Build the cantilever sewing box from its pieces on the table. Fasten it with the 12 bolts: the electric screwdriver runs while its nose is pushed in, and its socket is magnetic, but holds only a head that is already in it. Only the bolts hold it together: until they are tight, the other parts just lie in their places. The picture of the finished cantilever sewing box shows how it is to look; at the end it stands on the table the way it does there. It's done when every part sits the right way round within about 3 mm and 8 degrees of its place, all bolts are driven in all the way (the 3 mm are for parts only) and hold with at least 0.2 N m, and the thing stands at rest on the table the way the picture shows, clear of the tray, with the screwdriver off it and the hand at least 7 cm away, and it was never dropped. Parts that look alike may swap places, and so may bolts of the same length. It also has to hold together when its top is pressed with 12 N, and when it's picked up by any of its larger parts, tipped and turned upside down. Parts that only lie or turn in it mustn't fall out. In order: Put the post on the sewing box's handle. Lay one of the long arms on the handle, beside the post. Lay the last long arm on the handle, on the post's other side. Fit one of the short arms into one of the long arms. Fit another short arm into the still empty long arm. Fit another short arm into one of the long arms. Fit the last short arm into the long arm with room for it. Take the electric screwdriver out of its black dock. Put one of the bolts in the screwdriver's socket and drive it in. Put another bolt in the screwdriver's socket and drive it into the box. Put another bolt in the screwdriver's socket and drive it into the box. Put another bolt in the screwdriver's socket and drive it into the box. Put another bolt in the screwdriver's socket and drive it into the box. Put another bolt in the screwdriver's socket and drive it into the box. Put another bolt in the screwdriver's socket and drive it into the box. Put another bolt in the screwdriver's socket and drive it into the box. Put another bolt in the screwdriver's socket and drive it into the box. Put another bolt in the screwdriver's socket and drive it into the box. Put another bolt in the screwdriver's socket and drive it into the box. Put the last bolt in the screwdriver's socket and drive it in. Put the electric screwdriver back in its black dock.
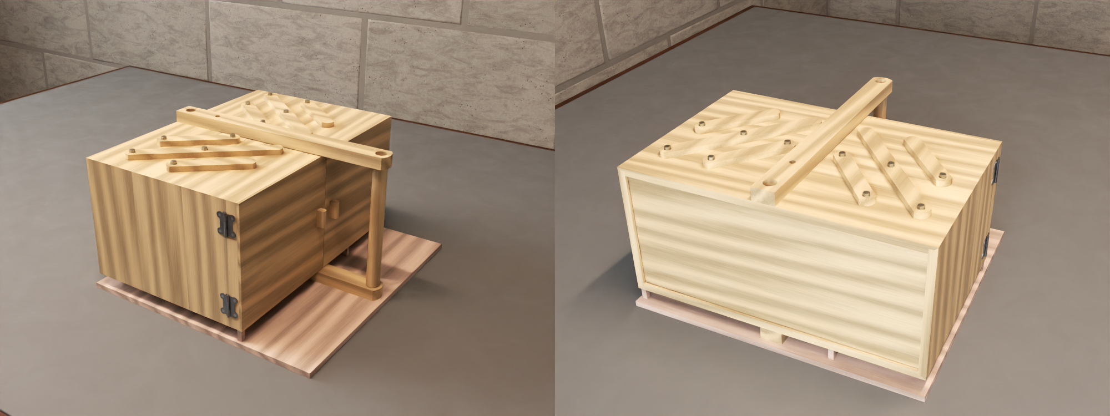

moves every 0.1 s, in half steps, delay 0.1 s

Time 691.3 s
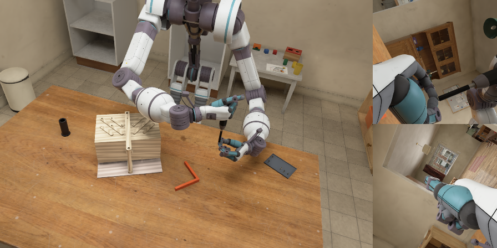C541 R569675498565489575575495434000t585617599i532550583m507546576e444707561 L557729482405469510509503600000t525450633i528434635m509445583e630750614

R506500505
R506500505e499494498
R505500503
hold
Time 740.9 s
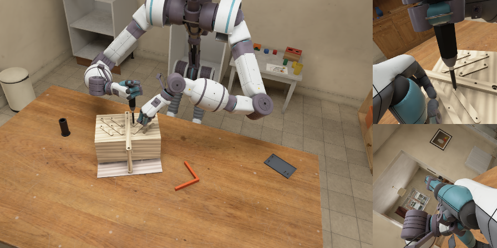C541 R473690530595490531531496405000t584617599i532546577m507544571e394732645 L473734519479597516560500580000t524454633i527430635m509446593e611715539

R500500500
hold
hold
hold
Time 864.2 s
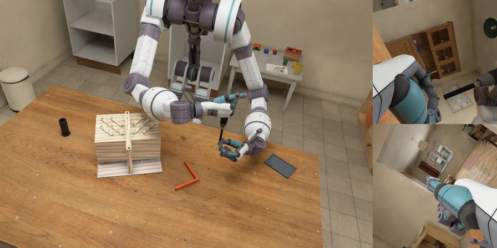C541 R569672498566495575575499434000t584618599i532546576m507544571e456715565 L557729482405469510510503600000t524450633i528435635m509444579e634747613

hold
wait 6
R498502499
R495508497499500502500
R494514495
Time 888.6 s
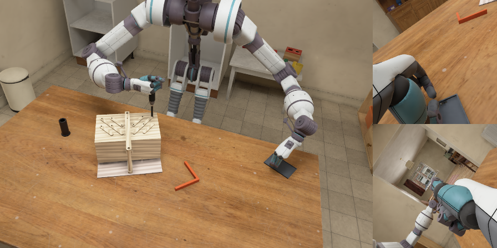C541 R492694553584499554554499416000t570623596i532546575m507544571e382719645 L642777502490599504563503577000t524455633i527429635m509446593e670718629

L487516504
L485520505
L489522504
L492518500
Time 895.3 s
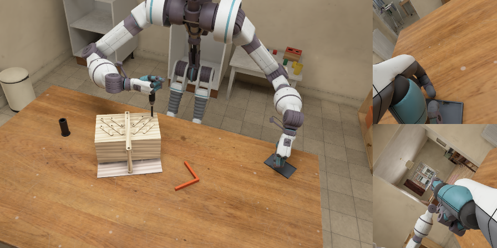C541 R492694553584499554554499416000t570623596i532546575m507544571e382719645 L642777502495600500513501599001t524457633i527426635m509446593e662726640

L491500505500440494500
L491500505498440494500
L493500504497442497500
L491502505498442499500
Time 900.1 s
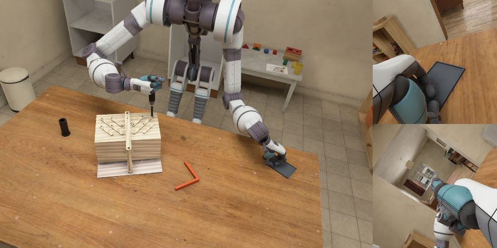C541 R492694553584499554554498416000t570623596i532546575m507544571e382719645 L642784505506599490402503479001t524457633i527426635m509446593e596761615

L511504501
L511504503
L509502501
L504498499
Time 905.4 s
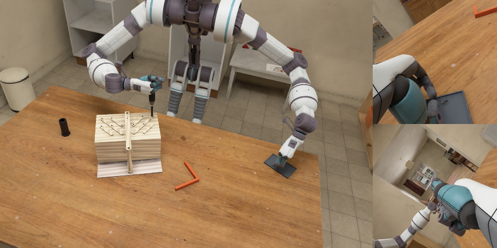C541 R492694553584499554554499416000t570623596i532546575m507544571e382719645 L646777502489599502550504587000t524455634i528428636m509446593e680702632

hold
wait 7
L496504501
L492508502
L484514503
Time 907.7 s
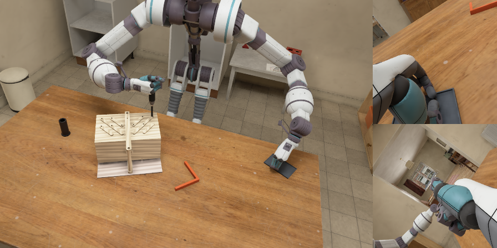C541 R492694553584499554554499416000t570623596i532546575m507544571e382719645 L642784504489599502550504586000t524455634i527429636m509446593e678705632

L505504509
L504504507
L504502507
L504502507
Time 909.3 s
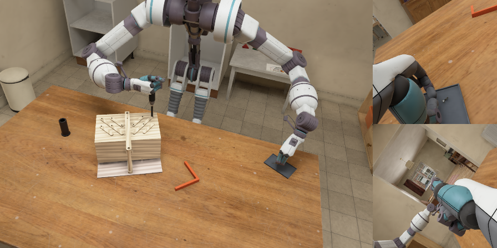C541 R492694553584499554554499416000t570623596i532546575m507544571e382719645 L649777506489599502550504586000t524452633i528430635m509447591e680702636

Lt500501500
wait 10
L494500500499506498500
L485500500501512496500
L470496499502524493500
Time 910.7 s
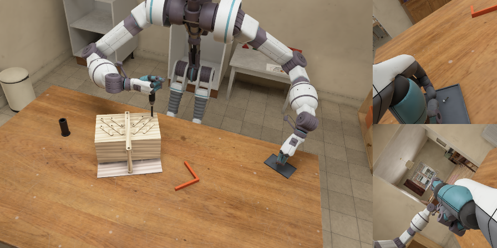C541 R492694553584499554554499416000t570623596i532546575m507544571e382719645 L648777506489599502551504586000t524454633i527429635m509446592e680702635

L460494500503534491500
L450488501503546489500
L446482500505554488500e519458433
L448474499505558488500
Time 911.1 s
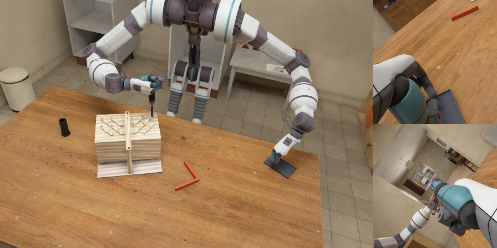C541 R492694553584499554554499416000t570623596i532546575m507544571e382719645 L641776507497600505570499572000t524454633i527429635m509446592e682698628

L452470500503560489500
L454472501503560489500
L459474502503560489500
L466480500501560491500
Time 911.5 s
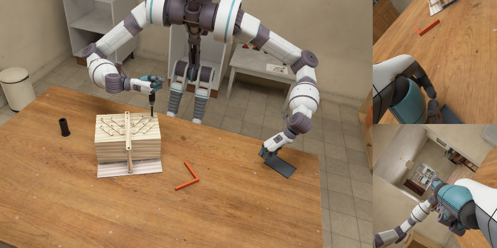C541 R492694553584499554554499416000t570623596i532546575m507544571e382719645 L631771507509599506592490537000t524454633i527429636m509446592e685689614

L473486500502560493500
L477492501502560493500
L481496500504560493500
L487500500505560494500
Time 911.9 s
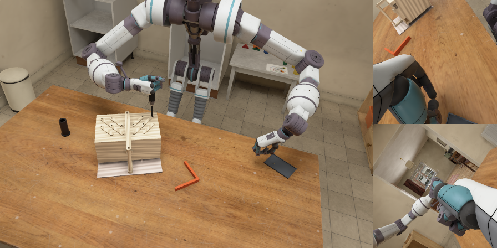C541 R492694553584499554554499416000t570623596i532546575m507544571e382719645 L626768507517599500599484495000t524454633i527429635m509446592e685683600

L493500498505560496500
L499502498505560496500
L505504496505560496500
L509508495508560498500
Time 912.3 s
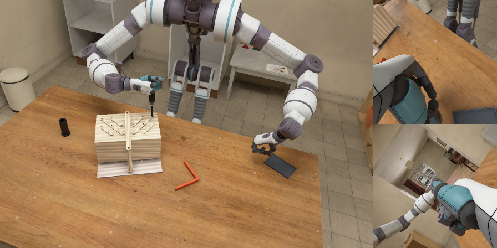C541 R492694553584499554554499416000t570623596i532546575m507544571e382719645 L624768507519598495587481454000t524454633i527429636m509446592e681685591

L513516494510560499500
L519524494512560498500
L524532495515560500500
L530534497515558502500e472520463
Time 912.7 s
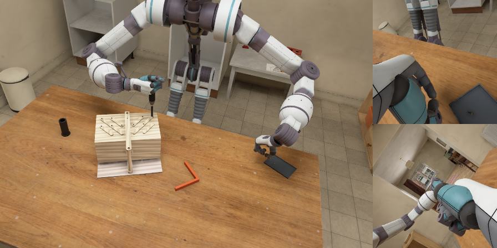C541 R492694553584499554554499416000t570623596i532546575m507544571e382719645 L627770506516598493559485421000t524454633i527429636m509446592e676691583

L535534498518556503500e480494456
L537526497517552501500e488474454
L535520498517544501500e491472457
L527512498513534502500e493480469
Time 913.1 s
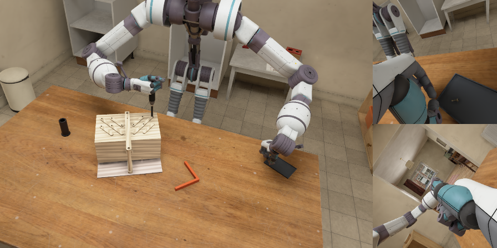C541 R492694553584499554554499416000t570623596i532546575m507544571e382719645 L634777506511599499523496403000t524454633i527429636m509446592e671691575

L519508500509522501500
L510502499504512501500
hold
hold
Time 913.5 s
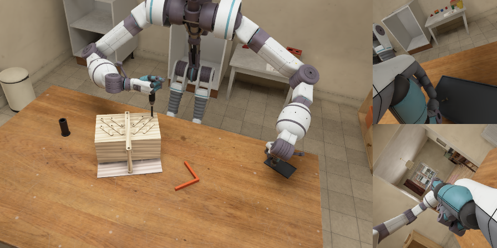C541 R492694553584499554554499416000t570623596i532546575m507544571e382719645 L638778506510599504505503400000t524454633i527429636m509446592e670689571

hold
hold
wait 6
L500502500
L503504503500498500500
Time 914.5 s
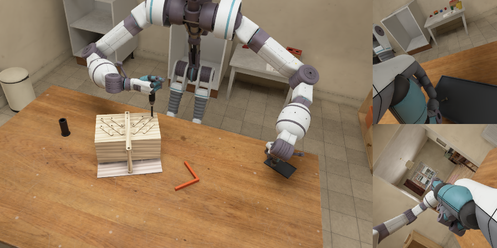C541 R492694553584499554554499416000t570623596i532546575m507544571e382719645 L638778506510599504505503400000t524454633i527429636m509446592e670689571

L507508504
L512514505500496500500
L512520507500494500500
L512522507500494500500e502498501
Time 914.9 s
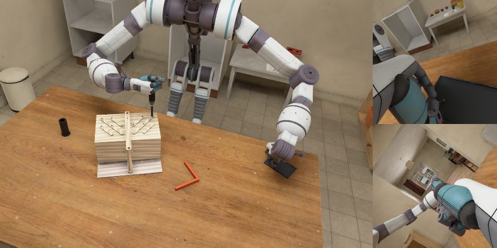C541 R492694553584499554554499416000t570623596i532546575m507544571e382719645 L640781507510599504507504400000t524454633i527429636m509446592e671689571

L510522505500496500500
L507518502
L502514501500498500500
hold
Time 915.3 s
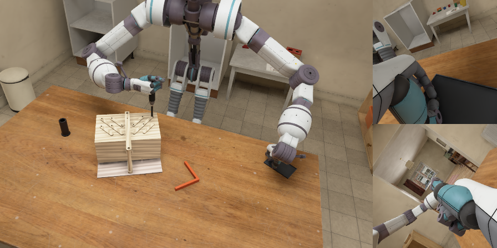C541 R492694553584499554554499416000t570623596i532546575m507544571e382719645 L642785508510599505510504401000t524454633i527429636m509446592e671689572

L500506500
hold
Li500501500
hold
hold
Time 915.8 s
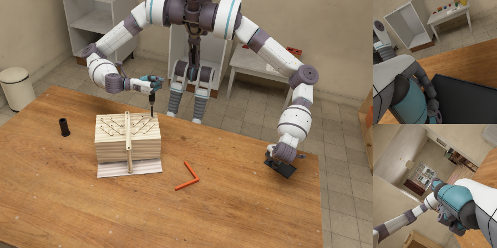C541 R492694553584499554554498416000t570623596i532546575m507544571e382719645 L642785508510599504510503401000t524454633i527430635m509446592e671689572

hold
Lt500498501i500503501
Lt500496501i501504501
Li501504500
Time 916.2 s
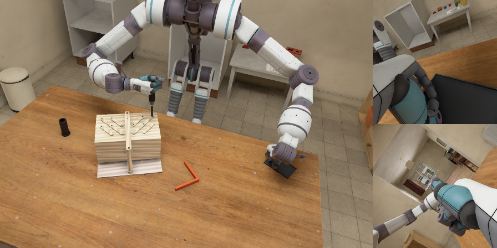C541 R492694553584499554554498416000t570623596i532546575m507544571e382719645 L642785508510599504510503401000t524453633i527432635m509446592e671689572

Lt500499500i500501500
Lt500499499i500502499
Lt500498498i500503498m500500496
L499504498t500498499
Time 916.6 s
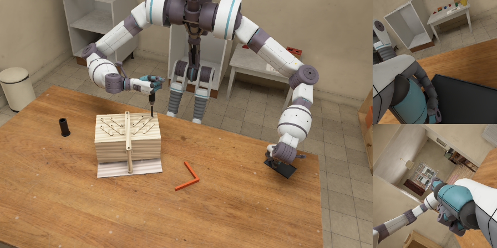C541 R492694553584499554554498416000t570623596i532546575m507544571e382719645 L642785508510599504510503401000t524450633i528434635m509446592e671689572

L499500498m500500496
L499496498m500500496
L499488498m500500496
L499482498t501497499i501503499m500500496
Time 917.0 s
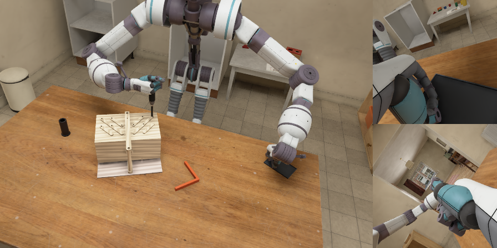C541 R492694553584499554554499416000t570623596i532546575m507544571e382719645 L642785508510599504510503401000t524450632i528434635m509445587e671689572

L498476501m500500496
L498480501m500500496
Lm500500496
Lm500499497
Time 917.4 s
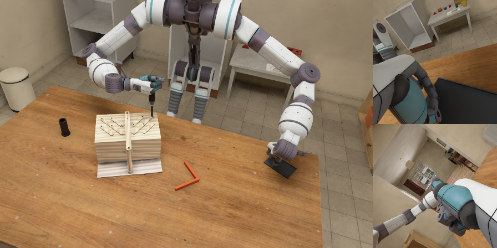C541 R492694553584499554554499416000t570623596i532546575m507544571e382719645 L642780508510599504510503401000t524450633i528434635m509445582e672687572

Lm500499498
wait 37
Li500503499
hold
hold
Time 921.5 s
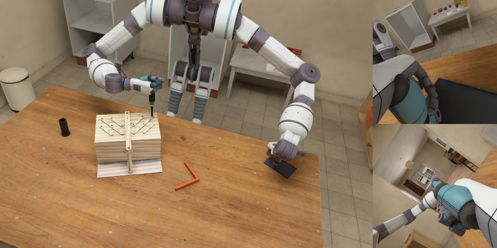C541 R492694553584499554554499416000t570623596i532546575m507544571e382719645 L642780508510599505510504401000t524450633i528435635m509444579e672687572

L491502497500496500500t501496498
L477502494498492501500
L457504490496486501500
L440506487494482502500
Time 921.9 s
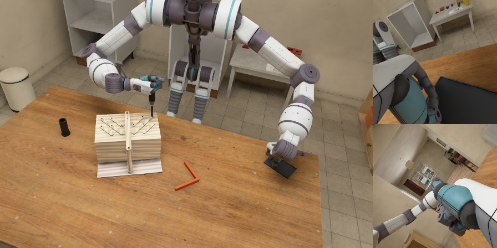C541 R492694553584499554554499416000t570623596i532546575m507544571e382719645 L639781508510599504513503401000t524450633i528435635m509444579e671688572

L419508483495476504500
L408508478494470506500
L403508475494466506500
L403506476494466506500
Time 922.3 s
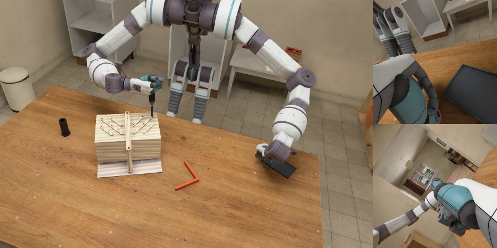C541 R492694553584499554554499416000t570623596i532546575m507544571e382719645 L624782504507600502529499404000t524450633i528435635m509444579e667694570

L403500477496464507500
L406494481499464509500e478524490
L409490484501462510500
L412490485503462510500
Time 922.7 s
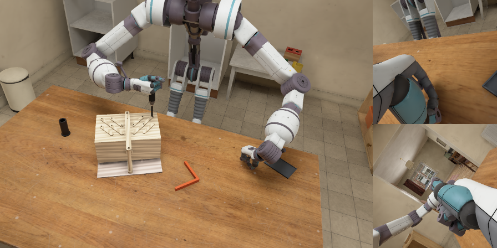C541 R492694553584499554554499416000t570623596i532546575m507544571e382719645 L604782500503600500552499415000t524450633i528435635m509444579e662700567

L413490489505464511500
L415488490505464511500
L422484491508464512500
L428482489510464512500
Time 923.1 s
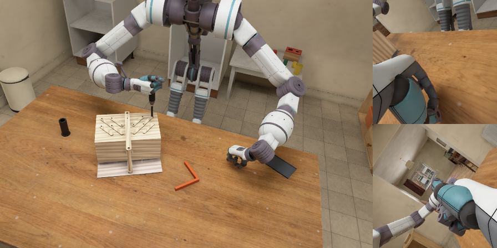C541 R492694553584499554554499416000t570623596i532546575m507544571e382719645 L586780497497600504572505431000t524450633i528435635m509444579e657706566

L431478488512464513500
L435476486512466513500
L438474488513466515500e490512503
L439472493515468514500
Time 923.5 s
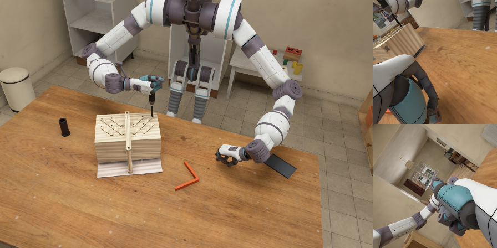C541 R492694553584499554554499416000t570623596i532546575m507544571e382719645 L571775495487599510586516452000t524450633i528435635m509444579e654710567

L446470494517468514500
L450472492519468513500
L455472491519468515500
L458472492519470515500
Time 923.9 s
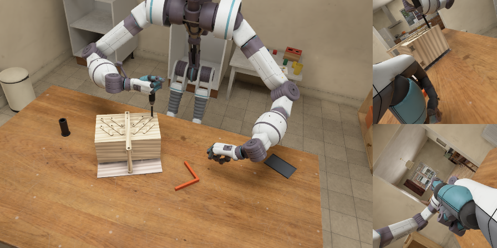C541 R492694553584499554554499416000t570623596i532546575m507544571e382719645 L559769494476595518593528476000t524450633i528435635m509444579e652713567

L462472491519472515500
L466472492522472516500
R499500498 L469472493524472516500
R499494498 L472472492524474516500
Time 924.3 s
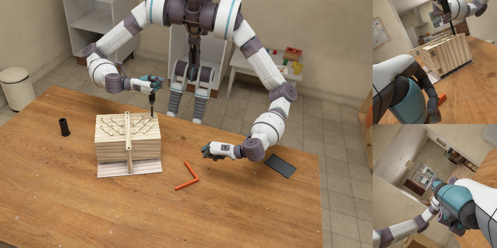C541 R492694553584499554554499416000t570623596i532546575m507544571e382719645 L550762492462589525592539500000t524450633i528435635m509444579e651716570

R505486494 L474470491522474518500
R510478491503498497500 L477472492524474518500
R525468480 L481470493524476518500
R541466469500496500500e517502438 L485472492524478518500e503510518
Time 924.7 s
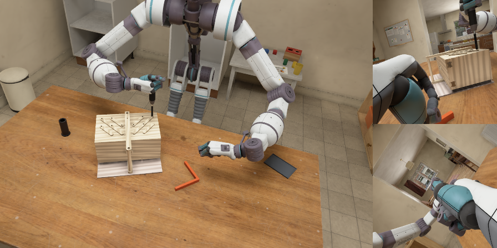C541 R493692552584497555555499416000t570623596i532546575m507544571e382719643 L544756491447579531585547524000t524450633i528435635m509444579e650719573

R559472455500494500500 L489476491527478519500
R571476445498492501500 L493476490527478519500
R580480442498492501500e548510397 L495478491527480519500
R584480441499492502500 L497474490527480519500
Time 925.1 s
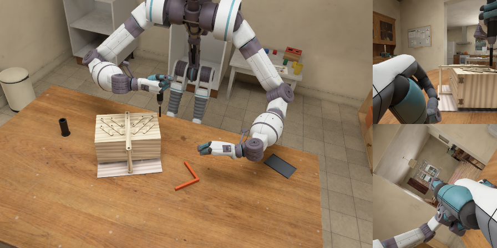C541 R504686544581496559559499419000t570623596i532546575m507544571e388722627 L540749489433565535573550546000t524450633i528435635m509444579e650722577

R586480440499494502500 L498476494527480519500
R586478440499494502500e559496400 L500476494527480519500
R584478441498494501500 L505480494527482521500
R584478441498494501500e564486407 L510480491528482523500
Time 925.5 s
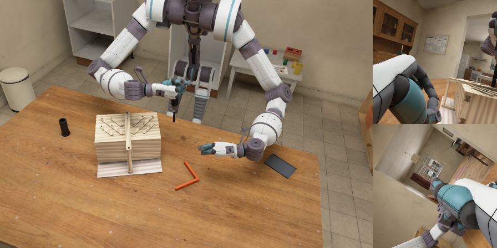C541 R521682532577496564564499423000t570623596i532546575m507544571e401723606 L540743487420549536559548565000t524450633i528435635m509444579e650725581

R586480438499494502500 L514484491528484523500
R585476436499494502500 L516482491527484521500
R584478439499494502500 L517484495527486521500
R583478443499494502500e575472423 L517486495528486523500e483534541
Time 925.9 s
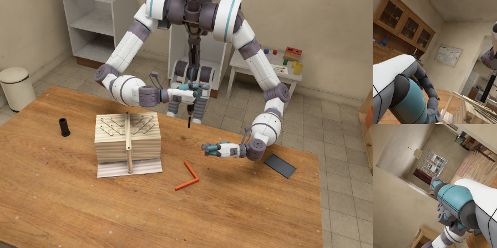C541 R539677519573496568568499427000t570623596i532546575m507544571e416720587 L542738485410529534544542580000t524450633i528435635m509444579e650728587

R584476445499494502500 L520488496528486523500
R582476446498492501500e578464428 L522492495528486523500e475538547
R578480447498494501500 L527490494527486525500e469540549
R573486451499494502500 L529496498527488525500e461546552
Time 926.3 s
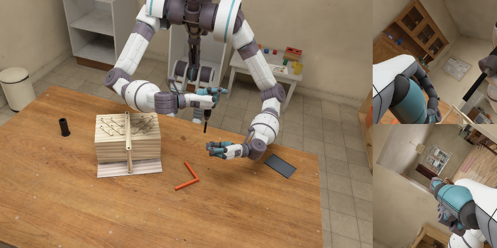C541 R555672508568496573573499432000t570623596i532546575m507544571e433714571 L546735483404508528529530591000t524450633i528435635m509444579e647734595

R557494462499496502500 L530496497527488525500e461542552
R541500471 L529496498527488525500e459540550
R522506483498500501500 L529494499526490523500e458536548
R508506493 L525494501524490522500
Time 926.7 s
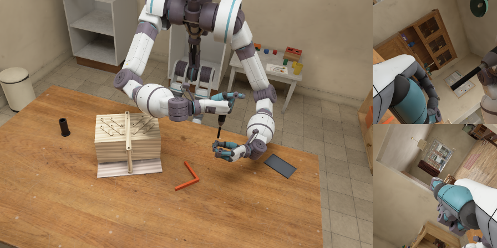C541 R568671499565496576576499434000t570623596i532546575m507544571e446708562 L552733482403485519517516597000t524450633i528435635m509444579e639743606

L521490500518492518500
R500500500 L515488500512494513500e487512521
L510486499507496508500e483512514
L502490499e482512510
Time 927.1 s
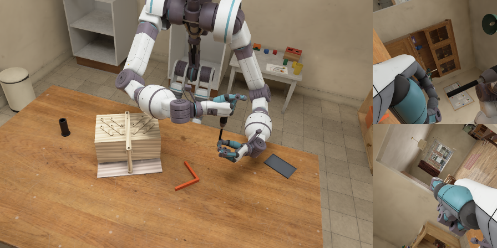C541 R569672498565496576576499435000t570623596i532546575m507544571e448708562 L557730482405471511510505599000t524450633i528435635m509444579e635747612

L500490500501500502500
hold
hold
hold
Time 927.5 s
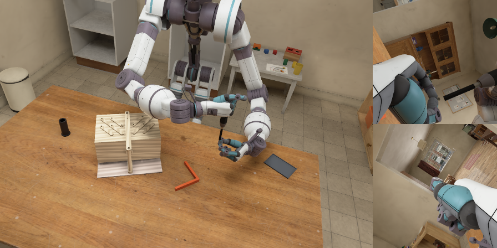C541 R569672498566496575575499434000t570623596i532546575m507544571e448708562 L557729482405469510510503599000t524450633i528435635m509444579e633748613

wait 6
R500500500
R497508497497500503500
R496514495
R497514497
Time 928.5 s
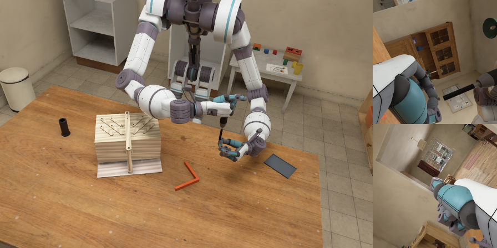C541 R569673498565496575576499434000t570623596i532546575m507544571e448708562 L557729482405469510510503599000t524450633i528435635m509444579e633748613

R500508500
R501504502
L500498500
R502502501
